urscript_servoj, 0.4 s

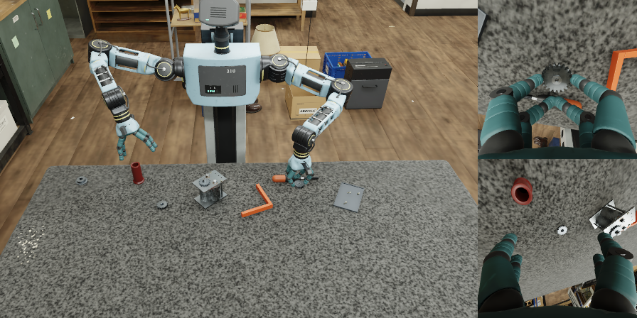R joints 29 108 -31 127 -69 61 114, 392 -329 205, 23 28 -93, -3 96 28, 112, tips 19 -66 131, 19 66 131, -19 66 131, -19 -66 131. L joints 67 66 -78 107 81 -86 146, 438 295 83, -4 -1 -100, 25 -97 0, 36, tips 19 25 130, 19 -27 130, -19 -8 128, -19 1 127. Torso joints 659. Base. Camera 1597 44 1146, -77 1 -63, 2 100 0
servoj([0.5059, 1.8768, -0.5498, 2.2142, -1.2040, 1.0563, 1.9859]) # right
rq_move(0) # right
set_thumb([0.019, -0.066, 0.131]) # right
set_index([0.019, 0.066, 0.131]) # right
set_middle([-0.019, 0.066, 0.131]) # right
set_ring([-0.019, -0.066, 0.131]) # right
servoj([1.1701, 1.1506, -1.3573, 1.8743, 1.4054, -1.4937, 2.5408]) # left
rq_move(172) # left
set_thumb([0.019, 0.025, 0.130]) # left
set_index([0.019, -0.027, 0.130]) # left
set_middle([-0.019, -0.008, 0.128]) # left
set_ring([-0.019, 0.001, 0.127]) # left
set_torso([0.659])
set_base([0.000, 0.000, 0.0000])

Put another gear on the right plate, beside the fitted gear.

servoj([0.5049, 1.8759, -0.5498, 2.2140, -1.2055, 1.0558, 1.9865]) # right
servoj([1.3290, 1.1425, -1.3048, 2.0527, 1.5385, -1.6913, 2.5511]) # left
rq_move(205) # left
set_thumb([0.019, 0.002, 0.122]) # left
set_index([0.019, 0.011, 0.112]) # left
set_middle([-0.019, 0.019, 0.111]) # left
set_ring([-0.019, -0.024, 0.109]) # left
set_base([0.000, 0.000, 0.0002])
